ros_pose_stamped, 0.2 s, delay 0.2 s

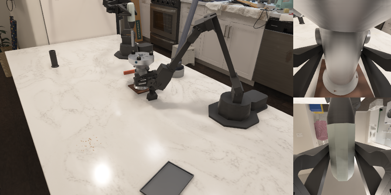R 281 -7 379, -19 97 -18, -98 -19 -1, 34. L 263 38 82, -15 -98 -14, -99 15 -1, 60. Camera 831 974 565, -47 -73 -49, -84 54 0
right_pose: {position: {x: 0.2806, y: -0.0066, z: 0.3789}, orientation: {x: -0.594, y: 0.487, z: 0.493, w: 0.409}}
right_gripper: {position: 0.0344}
left_pose: {position: {x: 0.2627, y: 0.0383, z: 0.0816}, orientation: {x: 0.490, y: -0.572, z: 0.431, w: 0.496}}
left_gripper: {position: 0.0605}

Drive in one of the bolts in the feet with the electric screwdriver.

right_pose: {position: {x: 0.2779, y: -0.0011, z: 0.3738}, orientation: {x: -0.596, y: 0.487, z: 0.495, w: 0.403}}
right_gripper: {position: 0.0300}
left_pose: {position: {x: 0.2627, y: 0.0381, z: 0.0816}, orientation: {x: 0.491, y: -0.573, z: 0.430, w: 0.496}}
left_gripper: {position: 0.0563}
